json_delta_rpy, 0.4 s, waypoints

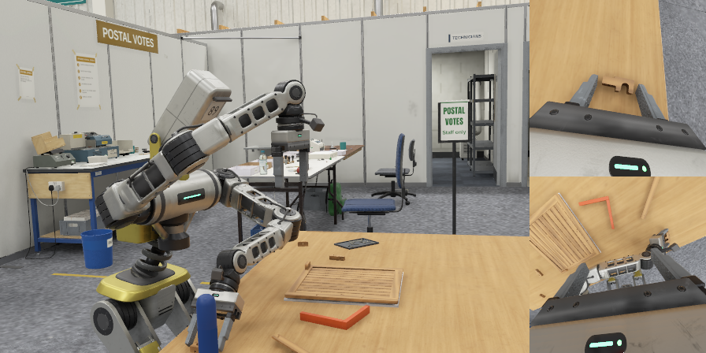R 463 -37 362, 0 0 -100, 0 -100 0, 110. L 358 -275 17, 10 -70 -70, -99 -14 0, 68. Base. Camera 1131 -1208 529, -53 84 -12, 85 53 -4

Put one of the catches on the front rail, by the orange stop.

{"left": {"position": {"x": 0.4, "y": 0.3, "z": -0.9}, "rotation": {"roll": 0.0, "pitch": 0.0, "yaw": 0.1}, "grip": 0.25}, "base": {"forward": 0.0, "left": 0.1, "turn_left": 0.0}}
